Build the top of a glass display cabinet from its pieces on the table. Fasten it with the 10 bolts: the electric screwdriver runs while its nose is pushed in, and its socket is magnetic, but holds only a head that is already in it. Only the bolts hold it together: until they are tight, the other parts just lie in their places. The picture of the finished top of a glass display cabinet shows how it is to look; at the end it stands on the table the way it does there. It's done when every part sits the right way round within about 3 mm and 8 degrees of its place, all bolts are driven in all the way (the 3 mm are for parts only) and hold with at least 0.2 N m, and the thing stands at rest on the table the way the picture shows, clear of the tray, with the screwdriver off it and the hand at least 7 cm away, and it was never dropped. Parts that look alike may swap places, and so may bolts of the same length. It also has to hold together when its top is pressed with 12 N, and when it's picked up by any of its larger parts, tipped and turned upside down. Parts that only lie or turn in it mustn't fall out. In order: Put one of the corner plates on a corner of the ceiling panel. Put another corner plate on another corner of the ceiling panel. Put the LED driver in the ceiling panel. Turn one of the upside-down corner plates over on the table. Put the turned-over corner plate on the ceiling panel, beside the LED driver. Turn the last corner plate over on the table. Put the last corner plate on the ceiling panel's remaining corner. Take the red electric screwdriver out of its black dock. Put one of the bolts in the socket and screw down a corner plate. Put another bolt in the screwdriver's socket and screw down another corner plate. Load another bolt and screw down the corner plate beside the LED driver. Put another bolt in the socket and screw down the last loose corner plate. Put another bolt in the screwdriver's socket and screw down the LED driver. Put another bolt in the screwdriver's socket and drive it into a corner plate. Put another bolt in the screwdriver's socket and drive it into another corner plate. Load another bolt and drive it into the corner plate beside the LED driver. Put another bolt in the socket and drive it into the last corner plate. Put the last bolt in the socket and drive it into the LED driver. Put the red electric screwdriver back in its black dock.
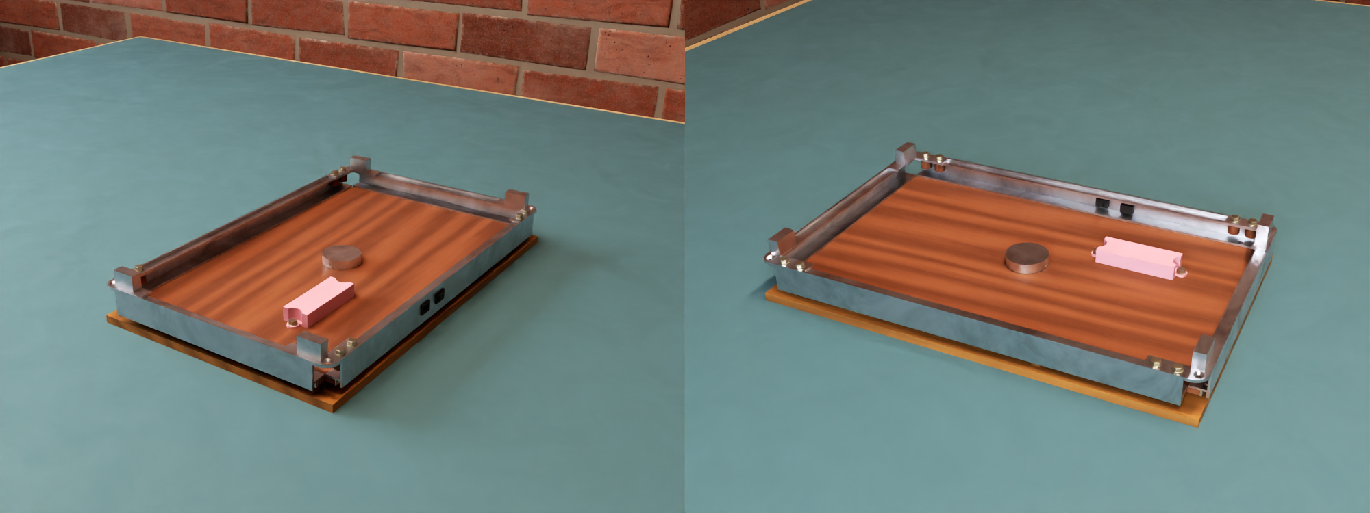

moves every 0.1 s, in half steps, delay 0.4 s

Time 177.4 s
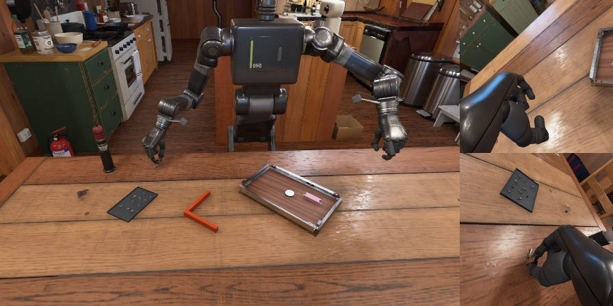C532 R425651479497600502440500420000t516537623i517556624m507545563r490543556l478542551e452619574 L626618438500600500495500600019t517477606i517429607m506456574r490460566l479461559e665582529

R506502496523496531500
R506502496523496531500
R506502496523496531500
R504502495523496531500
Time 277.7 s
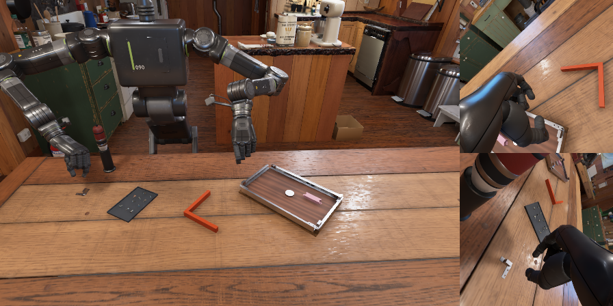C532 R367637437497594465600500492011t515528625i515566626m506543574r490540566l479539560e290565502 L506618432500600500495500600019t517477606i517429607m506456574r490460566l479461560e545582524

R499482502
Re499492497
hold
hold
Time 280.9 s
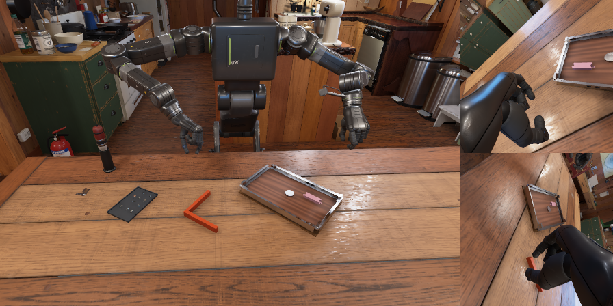C532 R465627460497594465600500492011t515528625i515566626m506543574r490540566l479539560e386561525 L604618455499600500495500600019t517477606i517429607m506456574r490460566l479461560e642582546

hold
hold
hold
hold
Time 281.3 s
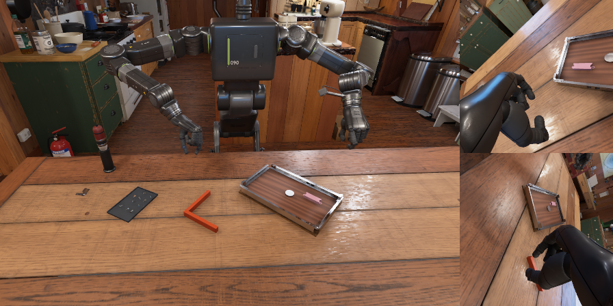C532 R464627459497594465600500492011t515528625i515566626m506543574r490540566l479539560e386561525 L603618454500600500495500600019t517477606i517429607m506456574r490460566l479461560e642582546

hold
hold
hold
R496500500500506500500t500499500
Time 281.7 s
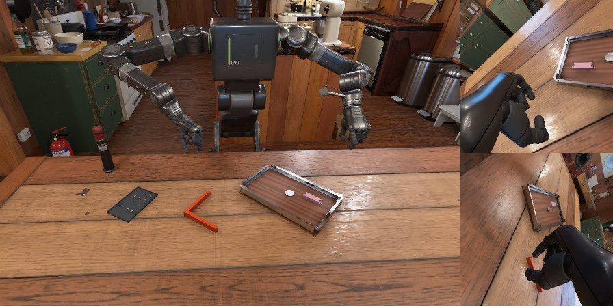C532 R464627459497594465600500492011t515528625i515566626m506543574r490540566l479539560e386561525 L603618454500600500495500600019t517477606i517429607m506456574r490460566l479461560e642582546

R486502498501514498500
R474504494503524499500
R463506493504534497500
R460506492504538497500
R458506491505540498500
R459504489504540500500
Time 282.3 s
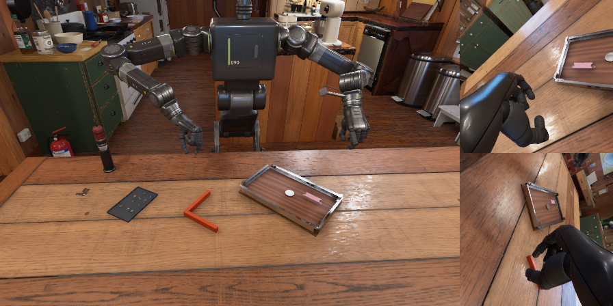C532 R463627459496594466599500488011t515528625i515566626m506543574r490540566l479539560e386561526 L603618454500600500495500600019t517477606i517429607m506456574r490460566l479461560e642582546

R459506489504540500500
R459506489503540499500
R459506489504540497500
R458506491504540497500
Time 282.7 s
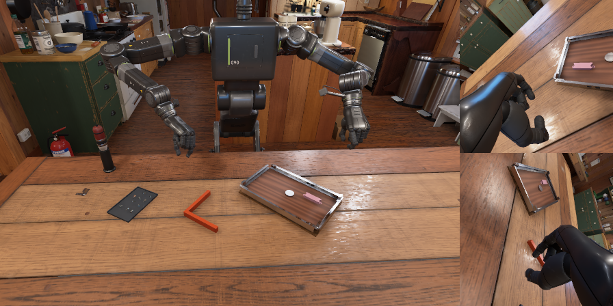C532 R456628457490595470593499464012t515528625i515566626m506543574r490540566l479539560e384560530 L603618455500600500495500600019t517477606i517429607m506456574r490460566l479461560e642582546

R456506490504540497500
R458508491502540496500
R458508491502540496500
R458508491502540496500
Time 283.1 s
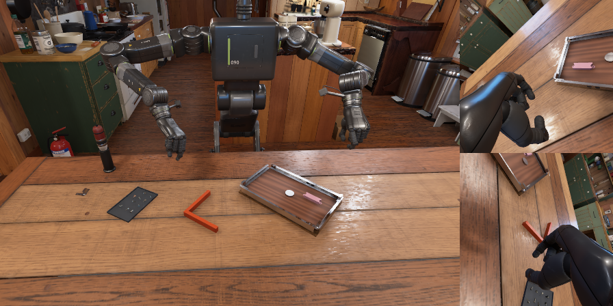C532 R447630456483596477580499440012t515528625i515566626m506543574r490540566l479539560e383560533 L603618454500600500495500600019t517477606i517429607m506456574r490460566l479461560e642582546

R458504491504540497500
R458506491504540497500
R458506491502540496500
R458508491501540498500
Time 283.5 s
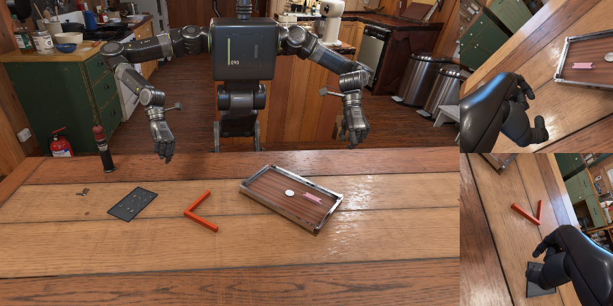C532 R438632454481597484561499421012t515528625i515566626m506543574r490540566l479539560e382561535 L603618455500600500495500600019t517477606i517429607m506456574r490460566l479461560e642582546

R458510491502540496500
R459508489502540496500
R457506488500540496500
R458506491499540497500e502498492
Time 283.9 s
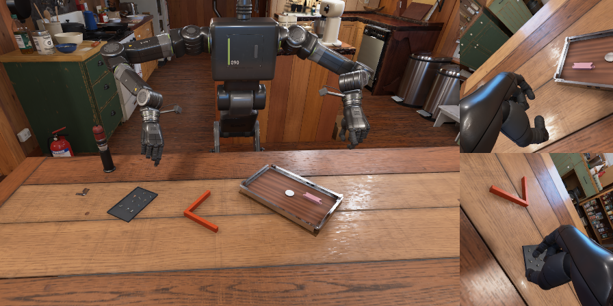C532 R430633452480598491537499407012t515528625i515566626m506543574r490540566l479539560e382561535 L603618455500600500495500600019t517477606i517429607m506456574r490460566l479461560e642582546

R458506491499540497500
R458504491500538496500
R456504490500540496500
R455506492500540496500
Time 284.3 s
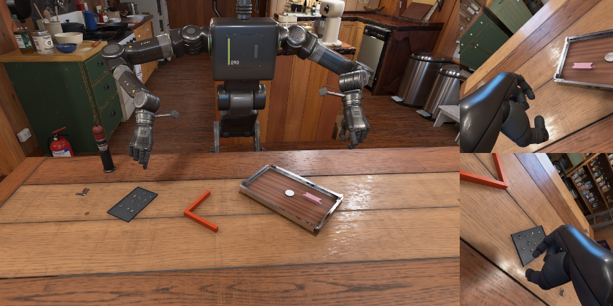C532 R421635451481598498510500400012t515528625i515566626m506543574r490540566l479539560e382562535 L603618454500600500495500600019t517477606i517429607m506456574r490460566l479461560e642582546

R455506492499540497500
R455506492499540497500
R455506492497540496500
R458506491497538496500
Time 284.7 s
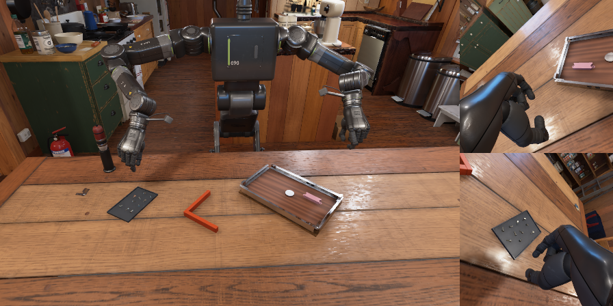C532 R413637449484599502483500402012t515528625i515566626m506543574r490540566l479539560e383563534 L603618454500600500495500600019t517477606i517429607m506456574r490460566l479461560e642582546

R456506490497540496500
R458506491497540496500
R458504491496540498500
R458504491496540498500
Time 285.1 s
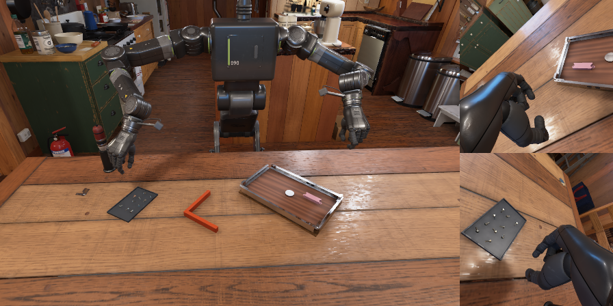C532 R404638447488599505456500410012t515528625i515566626m506543574r490540566l479539560e384564532 L603618454500600500495500600019t517477606i517429607m506456574r490460566l479461560e642582546

R458506491497540496500
R457508493497540496500
R457506493496538498500
R459506494496538498500
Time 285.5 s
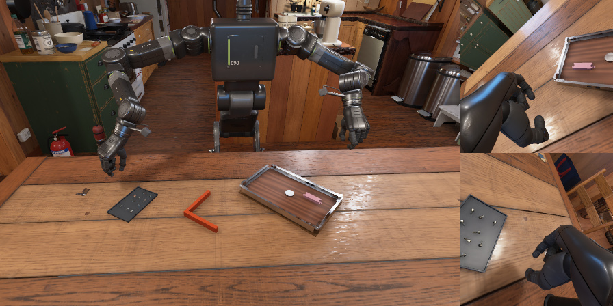C532 R396640445492600506433499425012t515528625i515566626m506543574r490540566l479539560e385566529 L603618454500600500495500600019t517477606i517429607m506456574r490460566l479461560e642582546

R459506494496540498500
R459504494496540500500
R459504494496540500500e517506473
R457504493496540500500
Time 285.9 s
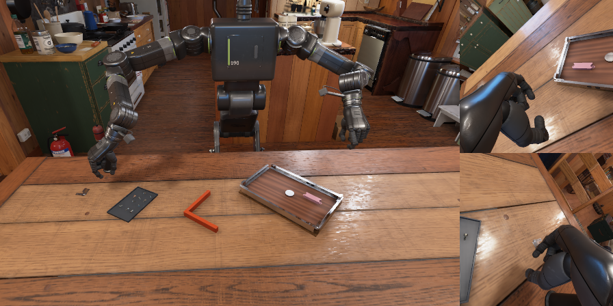C532 R387641443496600505416500446012t515528625i515566626m506543574r490540566l479539560e387568526 L603618454500600500495500600019t517477606i517429607m506456574r490460566l479461560e642582546

R457504493496540500500
R461504494496536500500
R465502494496532500500
R469502496497528501500
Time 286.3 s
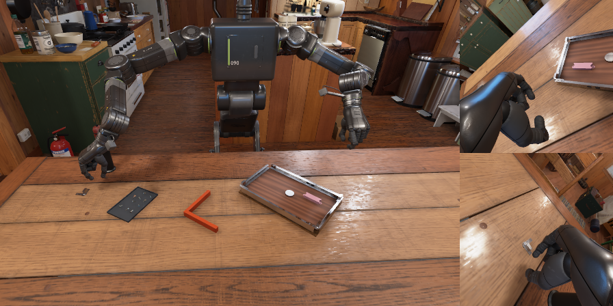C532 R379643442499600503404500471012t515528625i515566626m506543574r490540566l479539560e390571522 L603618454500600500495500600019t517477606i517429607m506456574r490460566l479461560e642582546

R476504495497522501500
R484504497497516501500
hold
R499498502500502500500
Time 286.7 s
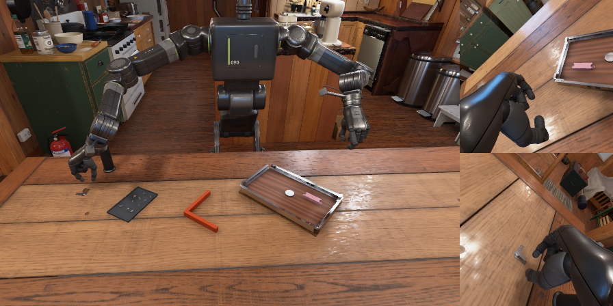C532 R371644440500600501400500496012t515528625i515566626m506543574r490540566l479539560e394572517 L603618454500600500495500600019t517477606i517429607m506456574r490460566l479461560e642582546

hold
hold
hold
hold
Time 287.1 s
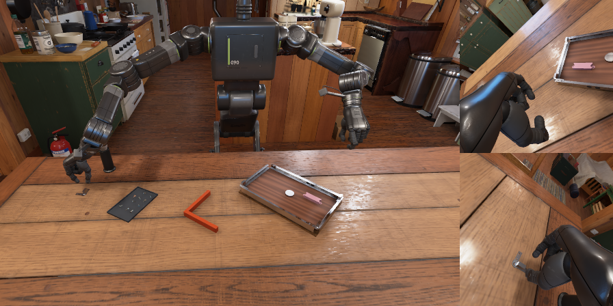C532 R367645439500600499400500508012t515528625i515566626m506543574r490540566l479539560e397574513 L603618454500600500495500600019t517477606i517429607m506456574r490460566l479461560e642582546

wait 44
R500502500
R502520496500502500500
R503534495
R503540493500502500500
R503532495
R504518497
hold
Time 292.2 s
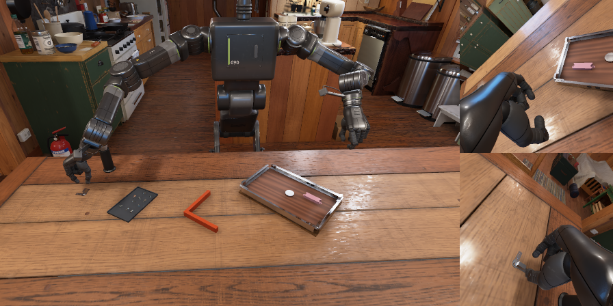C532 R367647439500600500400500508012t515528625i515566626m506543574r490540566l479539560e398575512 L603618454500600500495500600019t517477606i517429607m506456574r490460566l479461560e642582546

hold
hold
hold
R499500502
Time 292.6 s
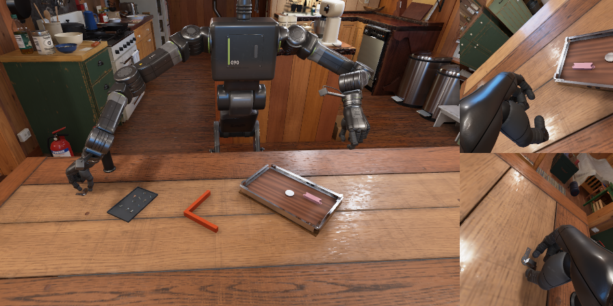C532 R368653438500600500400500509012t515528625i515566626m506543574r490540566l479539560e402578509 L603618454500600500495500600019t517477606i517429607m506456574r490460566l479461560e642582546

R499502502
R501504503
R502506501
R502506501
R502506501
